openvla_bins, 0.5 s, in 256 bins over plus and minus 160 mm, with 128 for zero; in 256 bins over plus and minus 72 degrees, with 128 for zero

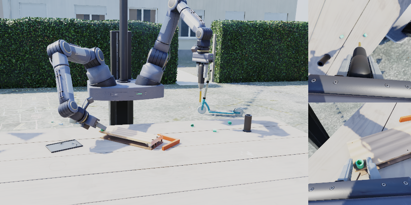R -266 124 1517, 55 43 71, 71 21 -67, 31. L 264 -152 1660, -2 97 24, -68 -19 71, 36. Base. Camera 538, 2 -97 -23

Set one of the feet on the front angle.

126 116 123 128 128 128 68 128 128 128 128 128 128 45 128 128 128
